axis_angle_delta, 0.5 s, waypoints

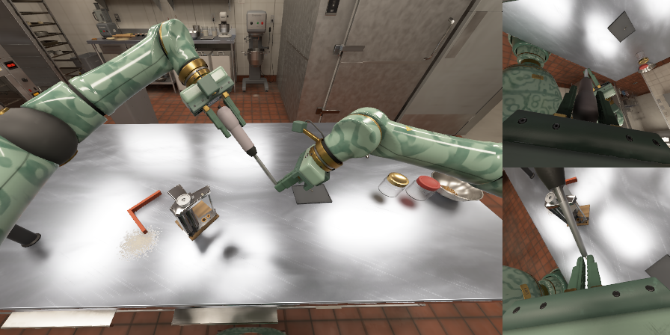R 441 -78 248, 7 58 -81, 89 -40 -22, 5. L 515 41 376, -38 -59 -71, 56 -76 33, 35. Base. Head 0 44. Camera 160 0 588, 72 0 -70, 0 -100 0

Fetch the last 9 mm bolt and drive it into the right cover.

right position: -0.6 -1.4 -0.2; rotation: 0.11 0.90 -0.42 0.1; gripper: 1.0
left position: 0.0 0.0 0.1; rotation: -0.79 -0.15 0.60 0.3; gripper: 2.5
base: 0.0 0.0 0.0
